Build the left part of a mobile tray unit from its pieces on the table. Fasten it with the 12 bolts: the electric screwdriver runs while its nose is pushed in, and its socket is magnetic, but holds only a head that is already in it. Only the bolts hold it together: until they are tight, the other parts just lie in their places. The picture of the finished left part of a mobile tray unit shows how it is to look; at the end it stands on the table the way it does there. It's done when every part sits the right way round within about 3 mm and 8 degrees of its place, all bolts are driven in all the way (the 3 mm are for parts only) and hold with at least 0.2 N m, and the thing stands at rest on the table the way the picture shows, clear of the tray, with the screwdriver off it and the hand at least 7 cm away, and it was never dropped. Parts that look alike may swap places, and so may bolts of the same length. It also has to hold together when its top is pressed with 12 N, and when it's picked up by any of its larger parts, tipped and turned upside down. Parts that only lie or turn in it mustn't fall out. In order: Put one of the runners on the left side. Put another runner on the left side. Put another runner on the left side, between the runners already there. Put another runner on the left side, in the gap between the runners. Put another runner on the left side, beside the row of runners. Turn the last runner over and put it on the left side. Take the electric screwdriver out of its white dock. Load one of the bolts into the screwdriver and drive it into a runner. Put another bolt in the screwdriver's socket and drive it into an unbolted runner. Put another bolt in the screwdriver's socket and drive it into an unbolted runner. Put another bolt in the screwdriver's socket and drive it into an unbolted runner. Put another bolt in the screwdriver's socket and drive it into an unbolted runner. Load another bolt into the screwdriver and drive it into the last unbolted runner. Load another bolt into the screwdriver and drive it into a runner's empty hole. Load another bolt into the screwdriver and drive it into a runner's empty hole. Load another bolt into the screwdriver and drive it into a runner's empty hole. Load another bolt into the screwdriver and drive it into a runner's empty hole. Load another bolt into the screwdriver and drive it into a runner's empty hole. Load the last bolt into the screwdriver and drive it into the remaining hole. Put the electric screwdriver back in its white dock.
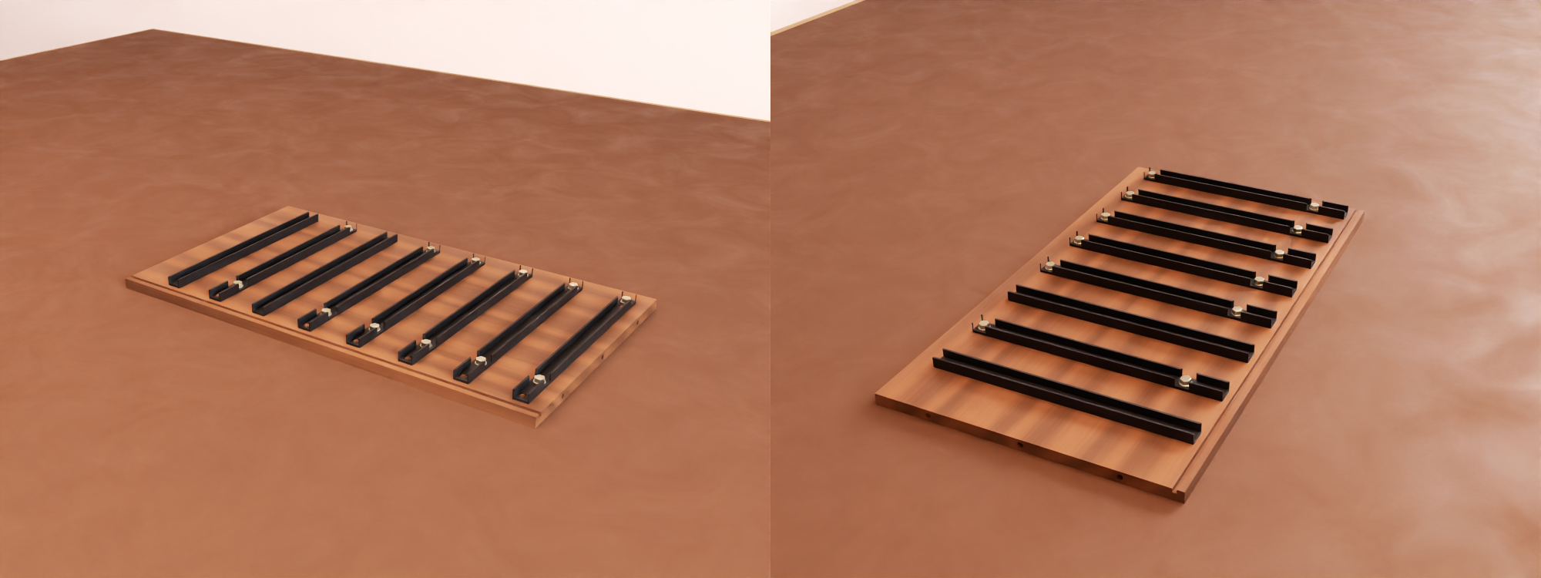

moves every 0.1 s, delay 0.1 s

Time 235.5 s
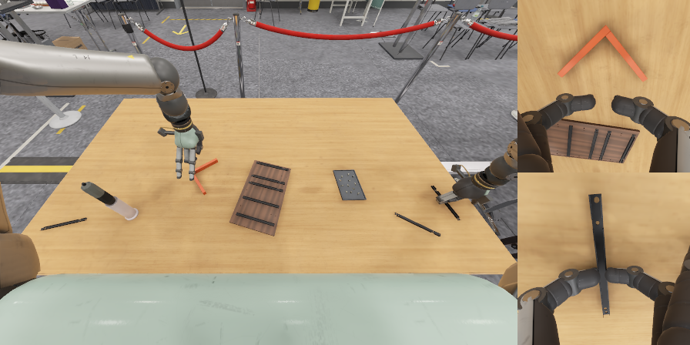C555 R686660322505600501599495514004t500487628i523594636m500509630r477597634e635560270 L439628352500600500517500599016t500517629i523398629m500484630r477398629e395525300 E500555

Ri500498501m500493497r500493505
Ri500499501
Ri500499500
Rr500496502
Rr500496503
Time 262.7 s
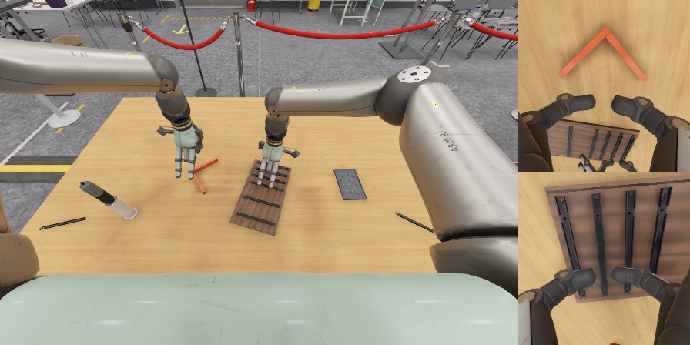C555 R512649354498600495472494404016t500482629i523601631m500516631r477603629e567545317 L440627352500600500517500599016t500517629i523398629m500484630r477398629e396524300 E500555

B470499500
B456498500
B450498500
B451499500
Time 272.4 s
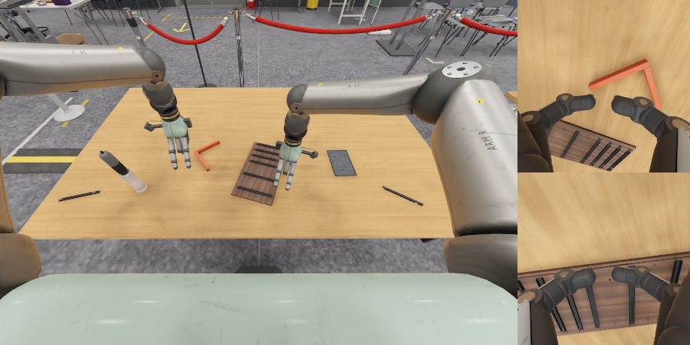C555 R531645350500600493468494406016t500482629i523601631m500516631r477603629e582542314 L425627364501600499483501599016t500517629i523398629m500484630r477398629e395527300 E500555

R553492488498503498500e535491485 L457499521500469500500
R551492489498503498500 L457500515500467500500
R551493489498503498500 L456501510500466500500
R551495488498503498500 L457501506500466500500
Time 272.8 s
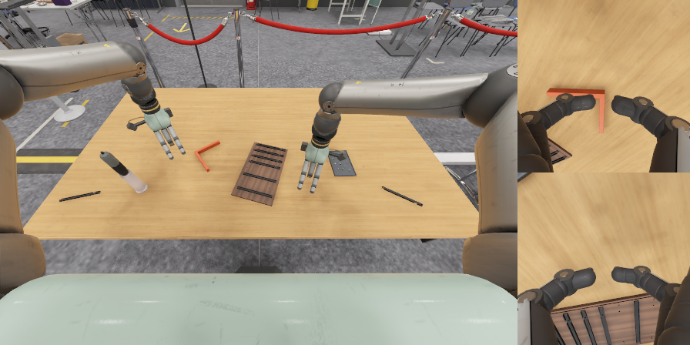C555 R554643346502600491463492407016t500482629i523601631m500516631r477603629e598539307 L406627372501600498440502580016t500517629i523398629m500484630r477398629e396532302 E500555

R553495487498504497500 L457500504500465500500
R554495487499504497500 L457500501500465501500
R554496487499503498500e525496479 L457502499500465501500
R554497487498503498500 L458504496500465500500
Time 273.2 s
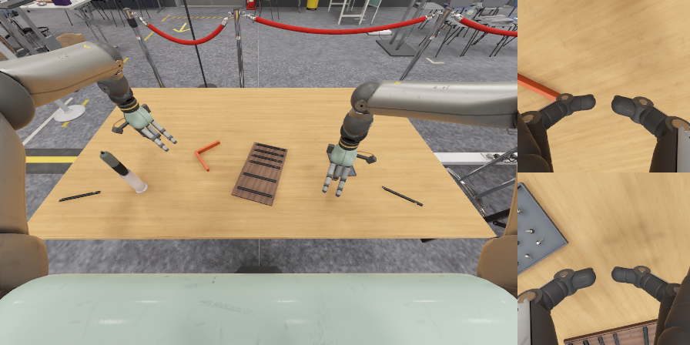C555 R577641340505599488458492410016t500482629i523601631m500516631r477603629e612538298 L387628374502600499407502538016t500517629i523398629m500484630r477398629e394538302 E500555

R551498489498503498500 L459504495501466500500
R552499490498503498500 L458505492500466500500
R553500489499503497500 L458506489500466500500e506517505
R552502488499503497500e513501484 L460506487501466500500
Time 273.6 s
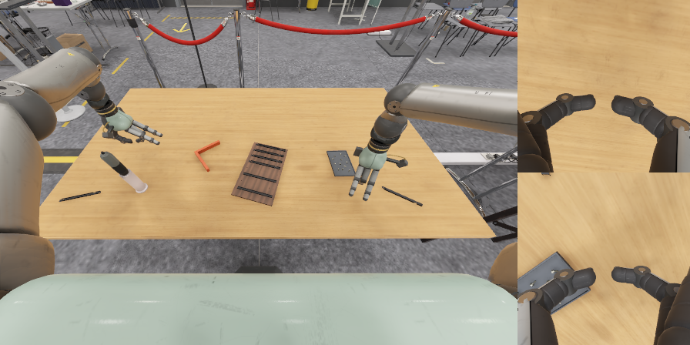C555 R600640336507599485454490412016t500482629i523601631m500516631r477603629e623537288 L368631372503600500401503486016t500517629i523398629m500484630r477398629e396545304 E500555

R552502487498503497500 L458506483500465500500
R552502487498503498500 L457508481500465500500
R550504488499503498500 L461508481501467500500
R551505488499504497500 L460509477501465500500e483509489
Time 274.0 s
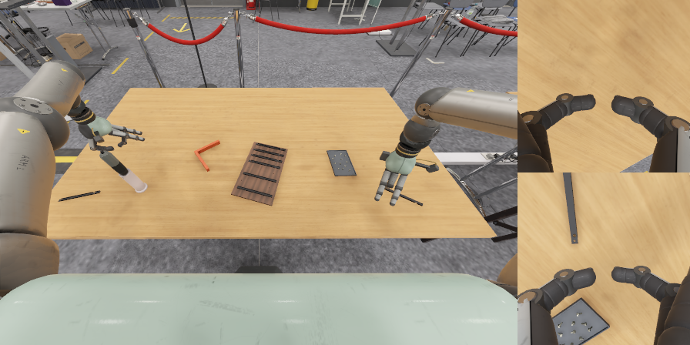C555 R623641331509598483450489414016t500482629i523601631m500516631r477603629e629538280 L350634366503600502421503438016t500517629i523398629m500484630r477398629e395552304 E500555

R547506488499503497500 L462509475500466500500
R541510490499502498500 L462510472500465500500e481507486
R532515492499502498500 L465510469501466500500
R521517494 L468509464501468500500e475501479
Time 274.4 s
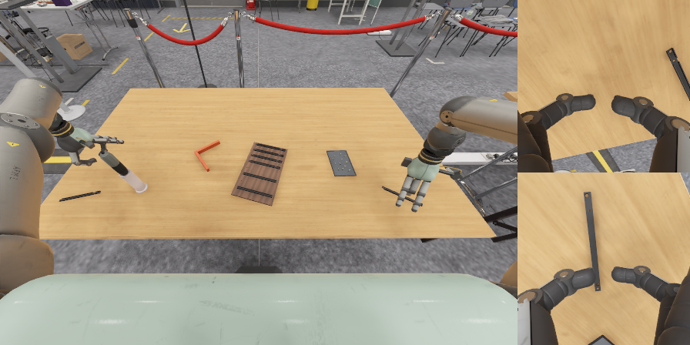C555 R642645327511597480446489417016t500482629i523601631m500516631r477603629e632541276 L333638355502600503463504407016t500517629i523398629m500484630r477398629e388556299 E500555

R511516497 L473510458500470500500e463490467
R503512498 L477509455500473500500
R500508499e498508504 L479508456501476500500
R500504499 L483513461501480501500
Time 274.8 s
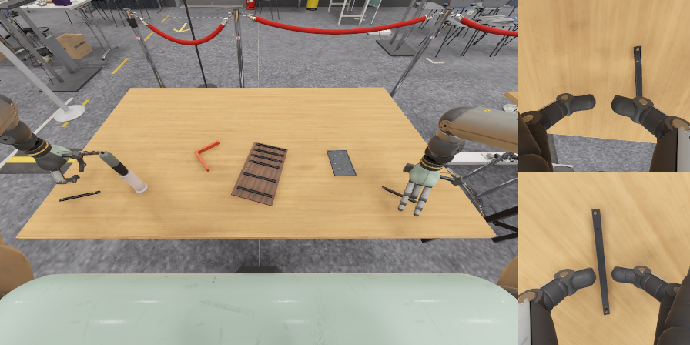C555 R646652326512597480445489417016t500482629i523601631m500516631r477603629e632544277 L321643338500600504506504400016t500517629i523398629m500484630r477398629e373554284 E500555

R500501499 L488517470500485500500
L493518482500491500500e495505490
L497518490500495500500
L500513495500498500500
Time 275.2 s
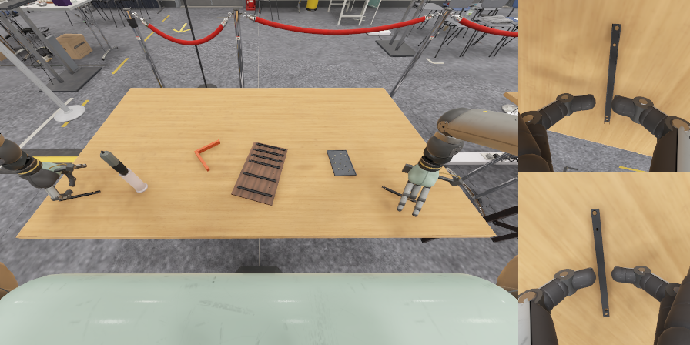C555 R646653326512597480445490417016t500482629i523601631m500516631r477603629e632546278 L316651327499600505525505403016t500517629i523398629m500484630r477398629e363556270 E500555

L500508497
hold
hold
L501499499
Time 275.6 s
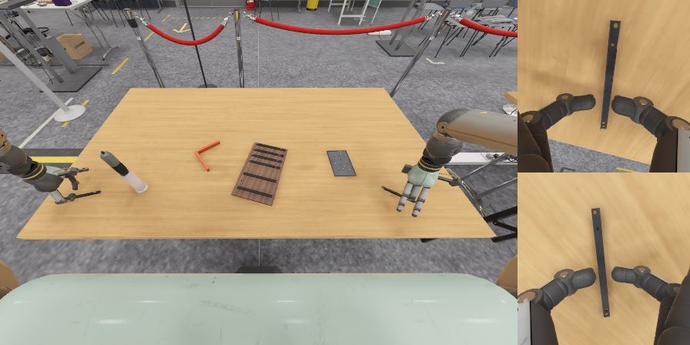C555 R646653326512597480445490417016t500482629i523601631m500516631r477603629e632545277 L316654326499600505527505404016t500517629i523398629m500484630r477398629e364557270 E500555

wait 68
L501499498
L501500498
L501501498
L501503498
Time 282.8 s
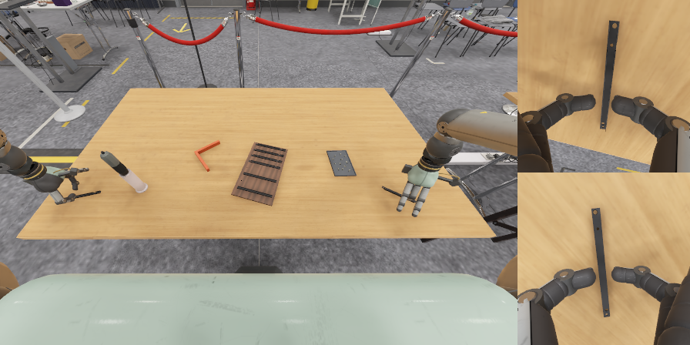C555 R646653326512597480445490417016t500482629i523601631m500516631r477603629e632545277 L316654326499600505526505404016t500517629i523398629m500484630r477398629e363557270 E500555

L501504498
L501504498
L501504498501500500500
L501504498
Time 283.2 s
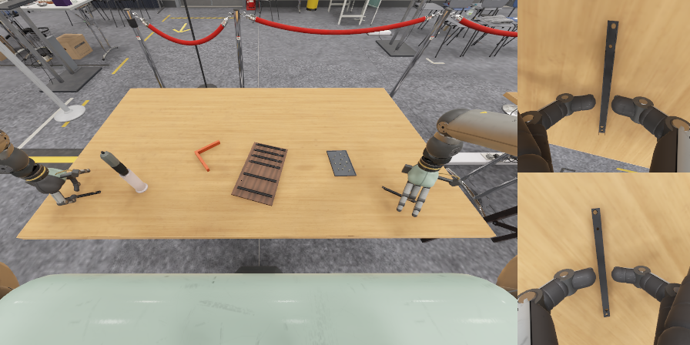C555 R646653326512597480445490417016t500482629i523601631m500516631r477603629e632545277 L316656326499600505526505404016t500517629i523398629m500484630r477398629e363558270 E500555

L500505498
L501505499
L501505499
L501504499
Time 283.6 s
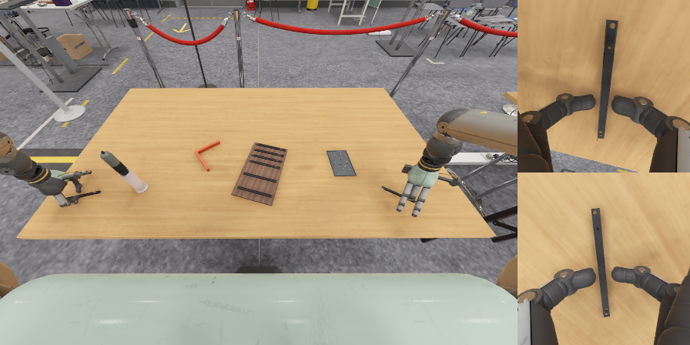C555 R646653326512597480445490417016t500482629i523601631m500516631r477603629e632545278 L316659326499600505526506404016t500517629i523398629m500484630r477398629e363559269 E500555

L500503499
L500502499
L501499499
L501498499t500501501
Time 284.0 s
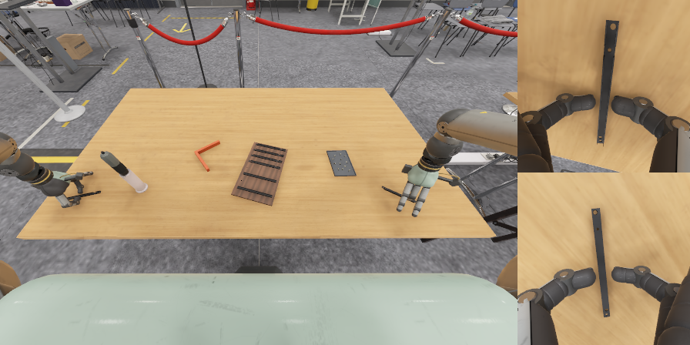C555 R646653326512597480445490417016t500482629i523601631m500516631r477603629e632545278 L316660326499600505527505404016t500517628i523398629m500484630r477398629e364561270 E500555

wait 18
Lt500500501
hold
hold
hold
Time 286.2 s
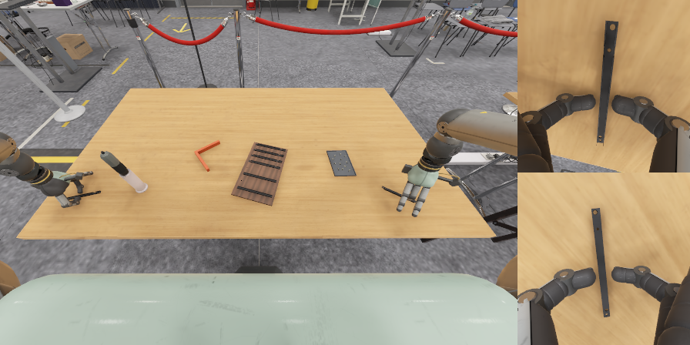C555 R646653326512597480445490417016t500482629i523601631m500516631r477603629e632545278 L316660326499600505526505404016t500518629i523398629m500484630r477398629e364560270 E500555

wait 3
L500499498
Lt500499500
L501498498t500496500m500504501
Lt500495500
Lm500505500
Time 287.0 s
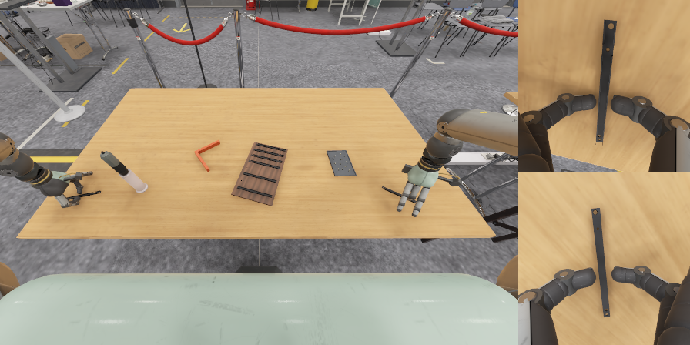C555 R646653326512597480445490417016t500482629i523601631m500516631r477603629e632545277 L316660325499600505526505404013t500516629i523398629m500485631r477398629e363560269 E500555

Lt500496500m500506500
Lt500496500m500506500
Lm500501500
Lt500500498m500503497
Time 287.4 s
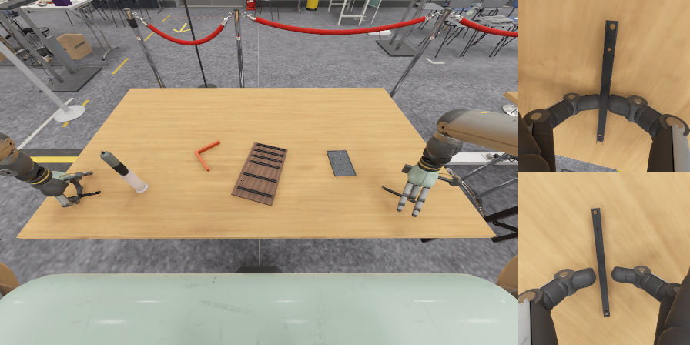C555 R646653326512597480445490417016t500482629i523601631m500516631r477603629e632545278 L316659325499600505526506404005t500512630i523398629m500490632r477398629e363560269 E500555

L500500499t500498497i500505504m500506496r500503502
Li500506505r500505504
Li500506505r500506505
Lt500497499i500506505r500506505
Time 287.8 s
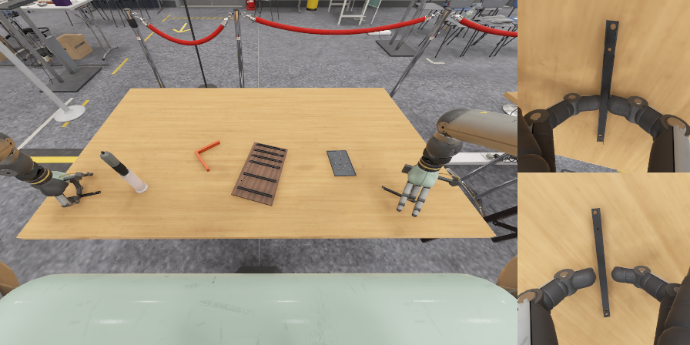C555 R646653326512597480445490417016t500482629i523601631m500516631r477603629e632545278 L316660325499600505526506404004t500512629i523402633m500491630r477401632e363560269 E500555

Lt500496498i500507505m500506497r500506505
Li500507505m500507497r500507505
Li500507504
Li500507504
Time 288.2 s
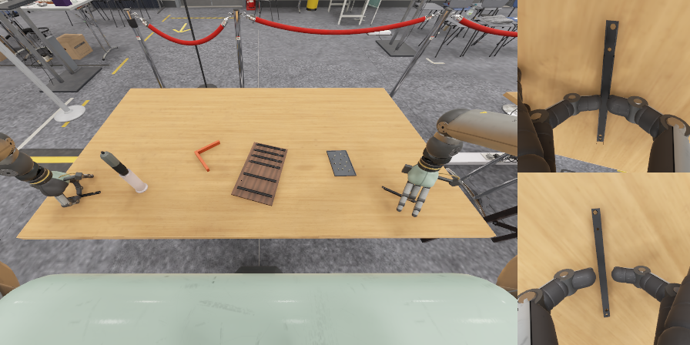C555 R646653326512597480445490417016t500482629i523601631m500516631r477603629e632545278 L316659325499600505526506404004t500512629i523409638m500491630r477407638e363560269 E500555

Li500507504r500504503
Li500507504r500505503
Li500507504r500504502
Li500507504m500507496r500501501
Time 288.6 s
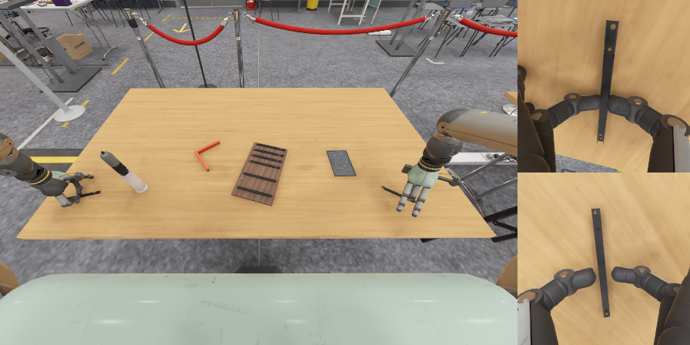C555 R646653326512597480445490417016t500482629i523601631m500516631r477603629e632545278 L316659326499600506526506404004t500512629i523413641m500491631r477412640e363560269 E500555

Lr500504502
hold
Lr500503501
Lr500504502
Lr500506503
Lr500507504
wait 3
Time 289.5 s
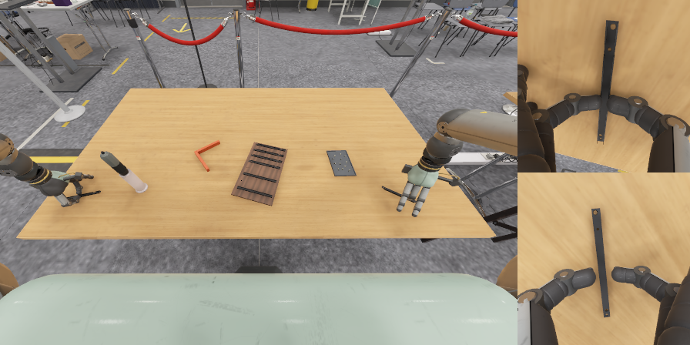C555 R646653326512597480445490417016t500482629i523601631m500516631r477603629e632545277 L316659326498600507526507404004t500512629i523414642m500491631r477415642e363560269 E500555

Lr500505502
hold
Lr500505503
Lr500507504
Lr500507503
Lr500505502
hold
Lr500507503
Lr500506503
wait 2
L502500497
L502497497
L502492497r500506503
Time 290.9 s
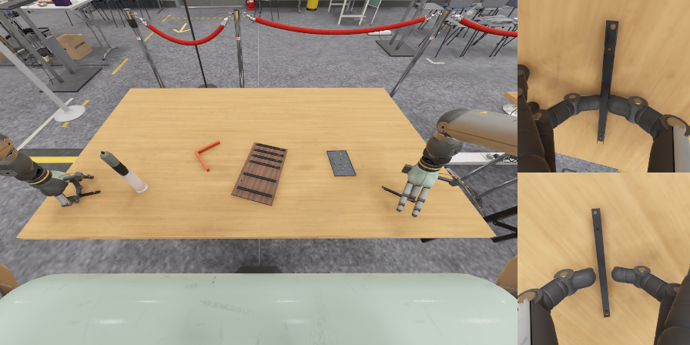C555 R646653326512597480445490417016t500482629i523601631m500516631r477603629e632545278 L316659326498600507526507404004t500512629i523415642m500491631r477416642e363560268 E500555

L502486499
L505481503499501500500i500502501
L510480508i500502501
L519483515499502500500
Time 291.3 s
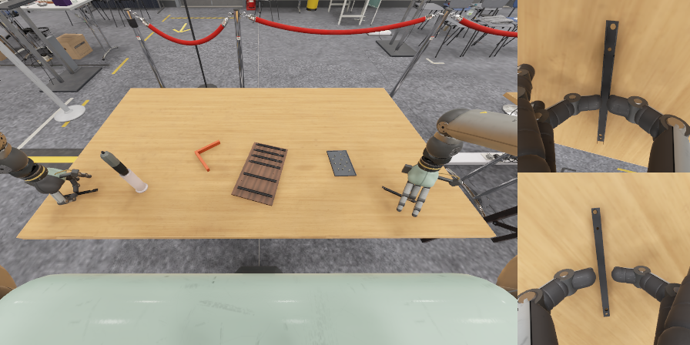C555 R646653326512597480445490417016t500482629i523601631m500516631r477603629e632545278 L317654326499600505526506404004t500512629i523419644m500491631r477422645e362557268 E500555

L527486521500502500500
L533490528500503500500
L537492531500504500500
L541493532500504500500
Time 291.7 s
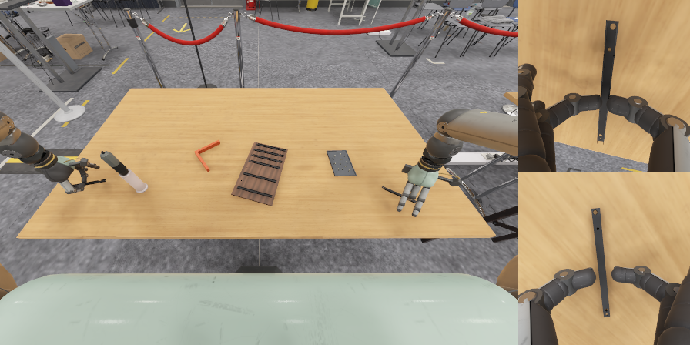C555 R646653326512597480445490417016t500482629i523601631m500516631r477603629e632545278 L327648335499600505523505403004t500512629i523421645m500491631r477422645e363554271 E500555

L542493530500504500500
L542493530500504499500
L542494528500504499500
L544494527500504500500e516496522
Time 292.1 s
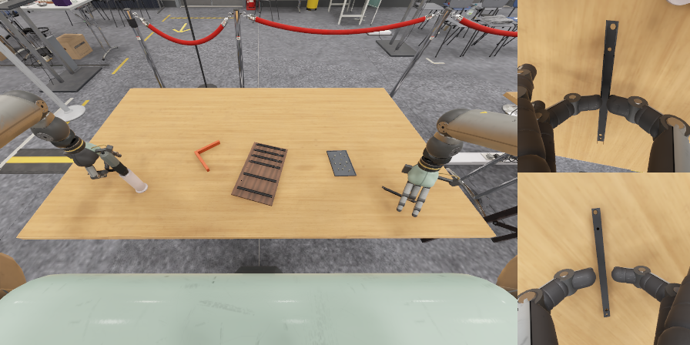C555 R646653326512597480445490417016t500482629i523601631m500516631r477603629e632545277 L345646349499600505517505402004t500512629i523421645m500491631r477422645e368554279 E500555

Re498501503 L545495525500504500500
L547495524500504500500
L547496522501504500500
L548498519501504500500
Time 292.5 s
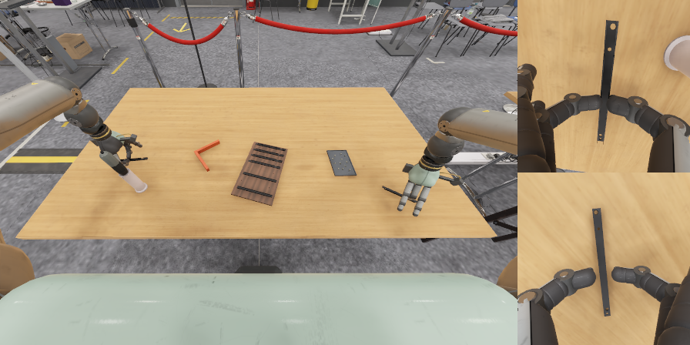C555 R646653326512597480445490417016t500482629i523601631m500516631r477603629e632545277 L364643361499600505511505401004t500512629i523421645m500491631r477422645e375551287 E500555

L548495518500504500500e521493520
Re498500503 L551496516500504500500
L552495516500504500500
L551495513500504499500
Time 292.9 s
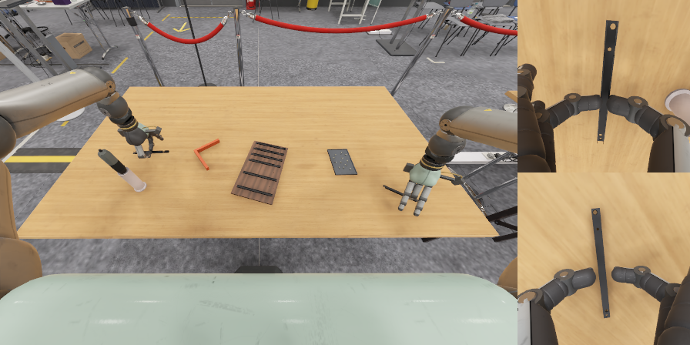C555 R646652326512597480445490417016t500482629i523601631m500516631r477603629e632544277 L386641370499600505505505400004t500512629i523421645m500491631r477422645e383547295 E500555

L549499508500504499500e523498517
Re498501503 L550498507501504500500
L551498505501504500500e525498516
Re499505501 L552499502500504500500
